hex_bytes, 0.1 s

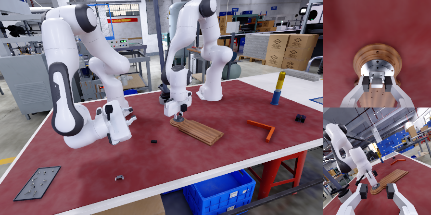R -151 334 631, 92 -28 28, 38 45 -81, 33. L 73 471 841, 0 100 0, 72 0 69, 26. Camera 519, -2 44 90, 100 6 0

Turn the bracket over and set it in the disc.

80080080080080080096B7F8804809800800800FF1
